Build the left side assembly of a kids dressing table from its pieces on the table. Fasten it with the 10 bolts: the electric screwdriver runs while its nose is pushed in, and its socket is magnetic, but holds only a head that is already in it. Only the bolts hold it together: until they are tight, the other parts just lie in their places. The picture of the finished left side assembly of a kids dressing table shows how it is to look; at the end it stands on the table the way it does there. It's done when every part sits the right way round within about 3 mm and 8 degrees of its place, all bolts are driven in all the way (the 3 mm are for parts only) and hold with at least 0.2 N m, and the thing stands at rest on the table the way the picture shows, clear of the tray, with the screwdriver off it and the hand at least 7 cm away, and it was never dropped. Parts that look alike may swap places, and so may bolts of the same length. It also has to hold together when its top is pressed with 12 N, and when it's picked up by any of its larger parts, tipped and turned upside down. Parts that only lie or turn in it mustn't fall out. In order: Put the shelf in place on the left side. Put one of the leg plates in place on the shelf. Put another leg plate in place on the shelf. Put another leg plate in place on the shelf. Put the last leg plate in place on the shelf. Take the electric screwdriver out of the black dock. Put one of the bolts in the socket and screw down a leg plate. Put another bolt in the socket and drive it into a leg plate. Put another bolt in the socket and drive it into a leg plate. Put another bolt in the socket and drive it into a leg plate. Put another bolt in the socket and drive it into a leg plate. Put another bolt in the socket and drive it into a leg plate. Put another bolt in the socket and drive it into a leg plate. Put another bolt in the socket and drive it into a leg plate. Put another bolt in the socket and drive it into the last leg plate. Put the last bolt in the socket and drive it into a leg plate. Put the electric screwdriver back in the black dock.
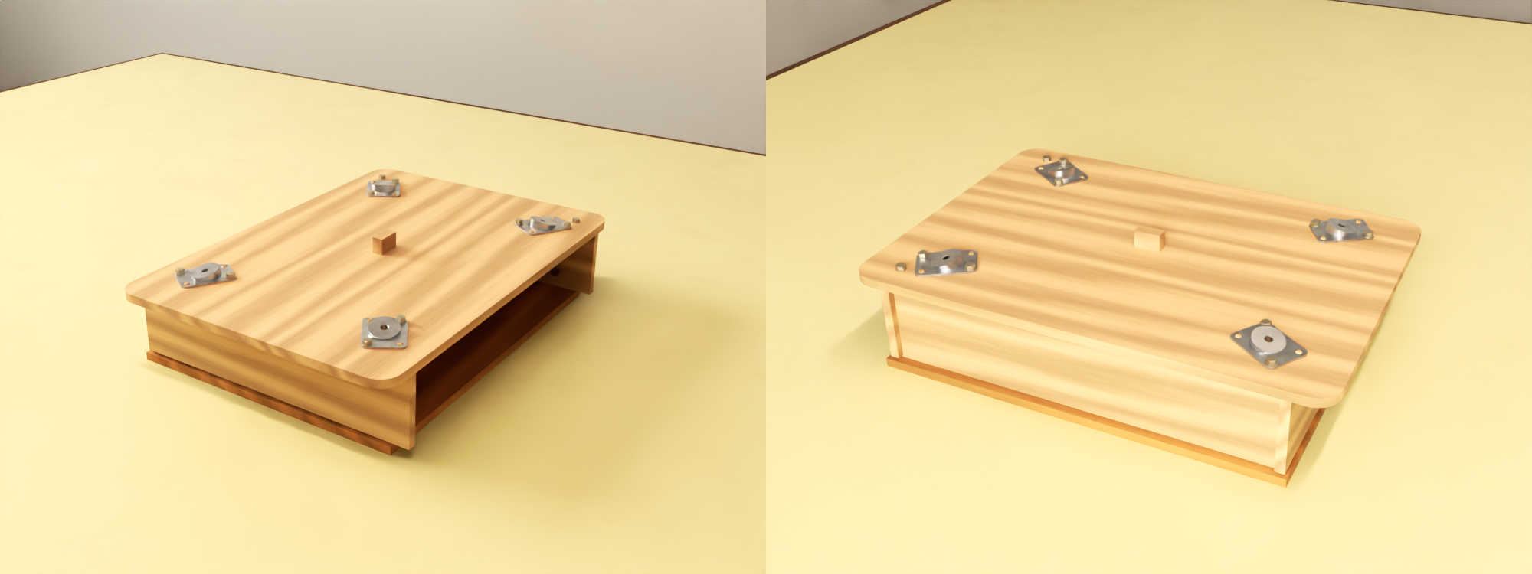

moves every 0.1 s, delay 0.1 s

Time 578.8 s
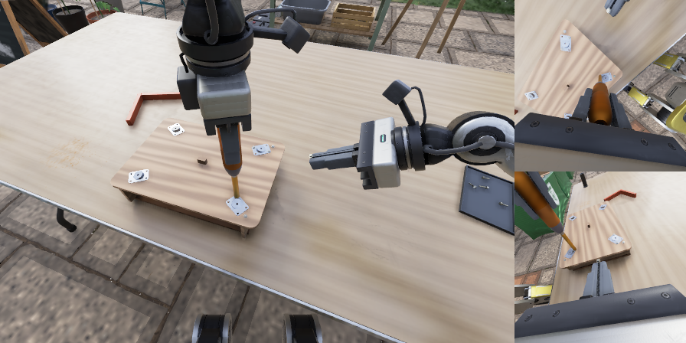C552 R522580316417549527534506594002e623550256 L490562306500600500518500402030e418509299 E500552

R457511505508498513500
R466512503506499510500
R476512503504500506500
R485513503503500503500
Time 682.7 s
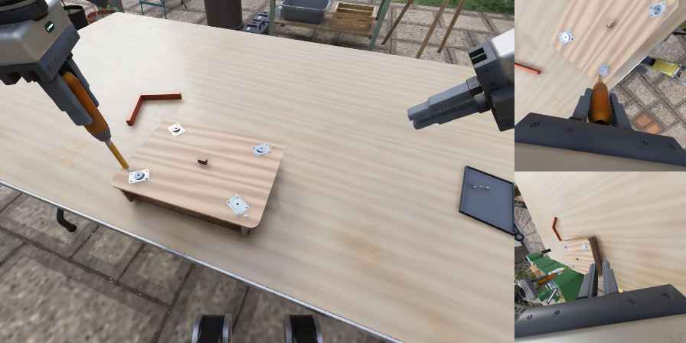C552 R563559321438574524569567473010e629533245 L436557319501600501518501402030e383519273 E500552

R538502501480523494500
R538502501481524494500
R539502501482525493500
R538503502483525492500
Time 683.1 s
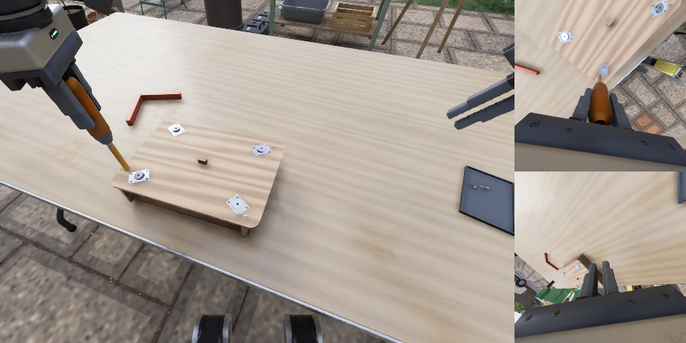C552 R580560321453586519557547432010e629532245 L436558319501600501518501402030e382520273 E500552

R538504502484526492500
R538507501485527492500
R538508501487527492500
R538510502489527491500
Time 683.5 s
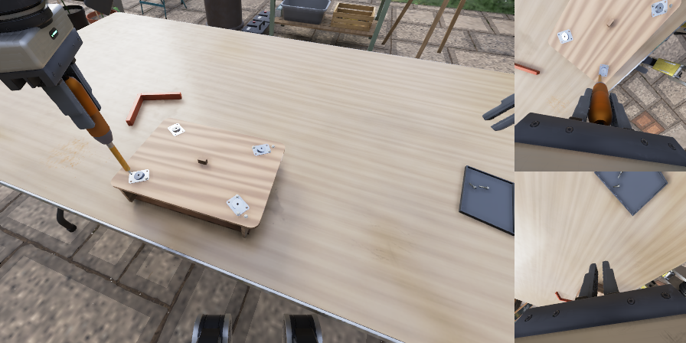C552 R597562321470594513527522406010e628532247 L436558319501600501518501402030e382520273 E500552

R538512502490528490500
R538514501491528490500
R538515501492527490500
R533519501493524491500
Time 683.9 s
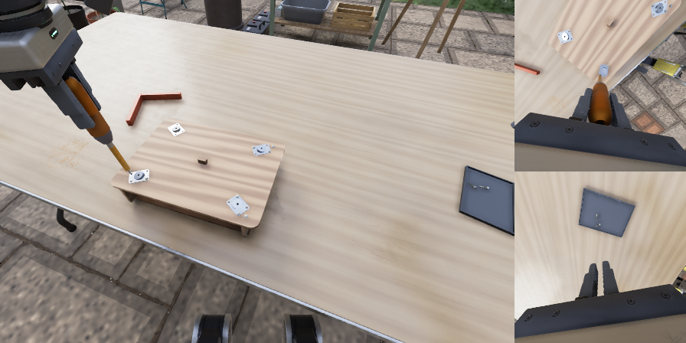C552 R613568322488599508487506401010e628533249 L436558319501600501518501402030e382520273 E500552

R526522500494520492500
R518525499496514494500
R511527499498508497500
R505527500499503499500
